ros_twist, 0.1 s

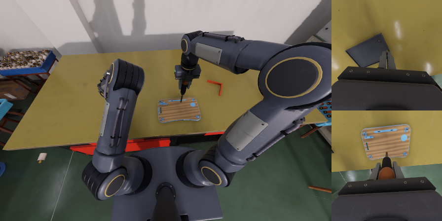R 443 -140 277, 0 0 -100, 0 -100 0, 34. L 476 269 56, 1 0 -100, -39 -92 0, 3. Base. Camera 41 -6 719, 51 -5 -86, -9 -100 0

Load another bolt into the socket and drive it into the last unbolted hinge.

right_twist: {linear: {x: 0.000, y: 0.000, z: 0.000}, angular: {x: 0.00, y: 0.00, z: 0.00}}
right_gripper: {position: 0.024}
left_twist: {linear: {x: -0.019, y: -0.226, z: 0.018}, angular: {x: -0.26, y: -0.34, z: -1.04}}
left_gripper: {position: 0.005}
cmd_vel: {linear: {x: 0.000, y: 0.000}, angular: {z: 0.00}}
